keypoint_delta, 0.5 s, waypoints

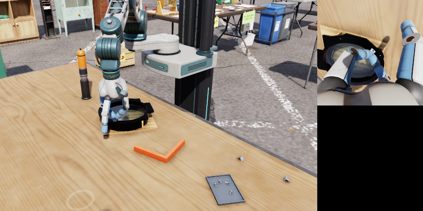R -163 520 954, 1 100 6, -96 0 27, 0, tips 0 -7 156, 98 0 155, 0 7 156, -97 0 156. Base. Camera 1354, 0 45 89, 100 0 0

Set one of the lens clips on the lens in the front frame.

R500505500504499499496499501t500525481i501500500m500462466r499500500
